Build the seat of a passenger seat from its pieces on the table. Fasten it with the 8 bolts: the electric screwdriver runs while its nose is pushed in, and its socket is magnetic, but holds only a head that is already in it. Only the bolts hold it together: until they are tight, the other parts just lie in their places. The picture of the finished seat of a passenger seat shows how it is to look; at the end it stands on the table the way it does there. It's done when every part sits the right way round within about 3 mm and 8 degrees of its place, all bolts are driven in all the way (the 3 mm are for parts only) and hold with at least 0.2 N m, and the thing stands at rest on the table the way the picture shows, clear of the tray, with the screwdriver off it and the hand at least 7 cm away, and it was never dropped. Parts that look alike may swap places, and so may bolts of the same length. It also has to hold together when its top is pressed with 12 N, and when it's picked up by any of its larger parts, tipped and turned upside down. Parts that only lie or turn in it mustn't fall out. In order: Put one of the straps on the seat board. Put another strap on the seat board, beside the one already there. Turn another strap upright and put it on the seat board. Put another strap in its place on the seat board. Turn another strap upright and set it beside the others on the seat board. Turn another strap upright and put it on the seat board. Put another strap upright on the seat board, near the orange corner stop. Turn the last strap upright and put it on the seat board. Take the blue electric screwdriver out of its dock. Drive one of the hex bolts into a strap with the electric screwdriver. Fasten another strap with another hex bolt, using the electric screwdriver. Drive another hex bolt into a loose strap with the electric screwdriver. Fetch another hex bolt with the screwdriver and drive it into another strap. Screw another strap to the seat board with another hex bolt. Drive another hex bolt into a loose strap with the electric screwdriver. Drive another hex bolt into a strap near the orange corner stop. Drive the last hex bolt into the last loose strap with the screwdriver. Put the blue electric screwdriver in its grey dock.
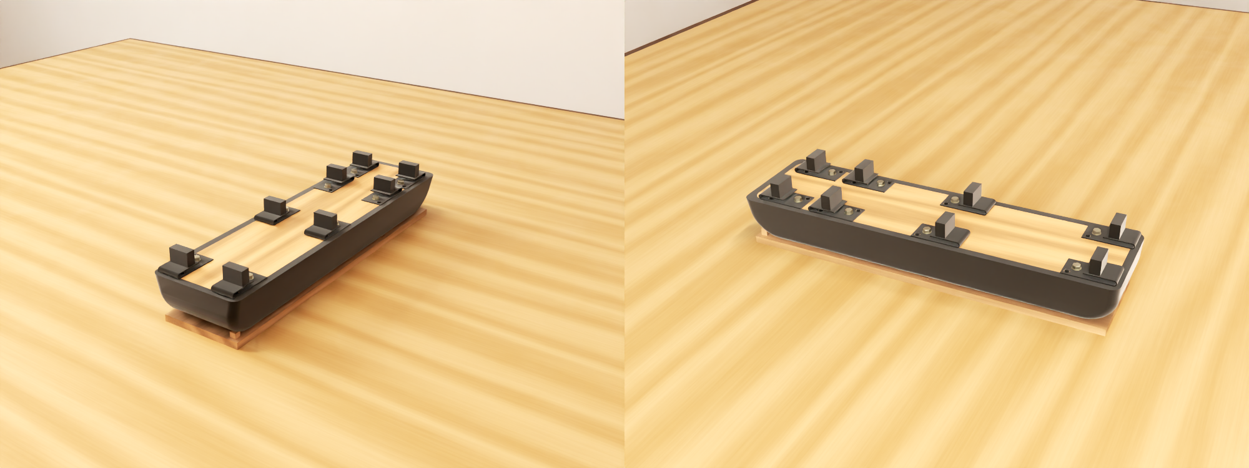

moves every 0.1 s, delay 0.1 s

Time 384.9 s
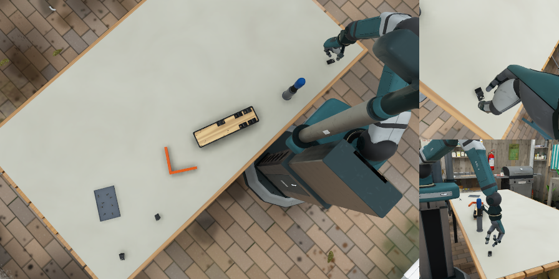C584 R650831385544584469443552563016t515525624i515569626m507543574e644694344

R503502495515510501500
R503503495516510502500
R503504494516510502500
R503506494516510502500
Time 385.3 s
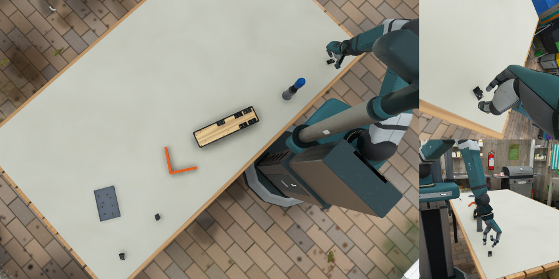C584 R651832383538591483453535581017t515524624i515570626m507543574e645691342

R503507495516510503500
R503507494515509503500
R503506494514508503500
R503505495513507503500
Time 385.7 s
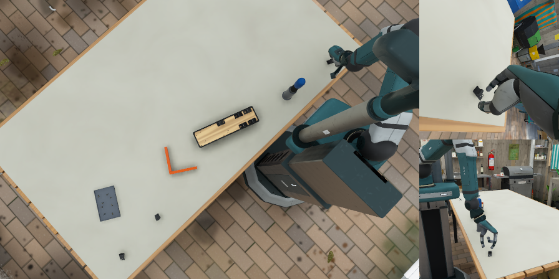C584 R652835381533594499465513593017t515524624i515570626m507543574e647693343

R502504497509505502500
R501502498506503501500
hold
hold
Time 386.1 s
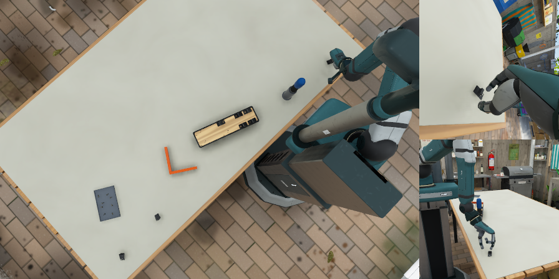C584 R653837380530595509471500596017t515524624i515570626m507543574e648697345

R500501500500500500500
hold
R500500500
hold
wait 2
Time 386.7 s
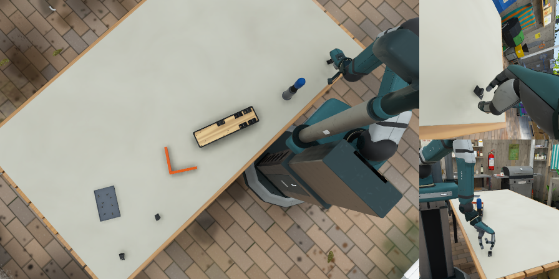C584 R653837380530595509471500596017t515524624i515570626m507543574e648697346

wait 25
R500501501
R499503503500498499500
R498506505501497498500
R498508506501496498500
R498509507501497498500
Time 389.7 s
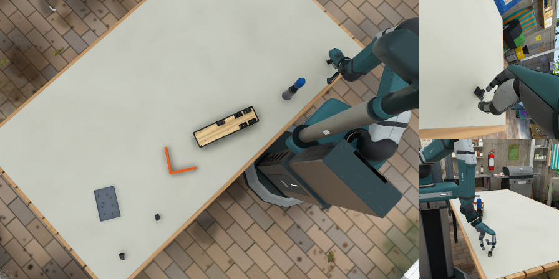C584 R652839382532594511468500595017t515524624i515570626m507543574e648699346

R498509506500497498500
R498507504500498499500
R499505502
R500503501
